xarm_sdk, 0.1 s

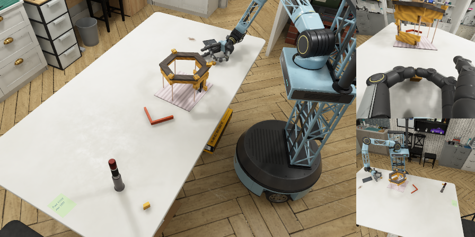R 538 -298 39, 52 82 -23, 85 -52 8, 0, tips 0 -13 158, 30 100 174, 0 9 160, -30 101 174. Base. Camera 581 1306 1154, 9 -67 -73, -99 -13 0
arm.set_servo_cartesian([538.4, -298.4, 39.3, 161.4, -75.9, 76.9])
arm.set_gripper_position(0)
arm.move_thumb(0.0, -12.9, 158.3)
arm.move_index(30.3, 100.2, 173.5)
arm.move_middle(0.0, 9.4, 160.3)
arm.move_ring(-30.3, 100.5, 173.6)
base.move(0.0, 0.0, 0.0)

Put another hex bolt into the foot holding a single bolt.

arm.set_servo_cartesian([538.5, -297.6, 38.4, 161.3, -75.9, 77.0])
arm.move_thumb(0.0, -9.9, 157.0)
arm.move_index(30.3, 100.5, 173.7)
arm.move_middle(0.0, 3.8, 157.3)
arm.move_ring(-30.3, 100.2, 173.7)
base.move(0.0, -0.1, 0.0)
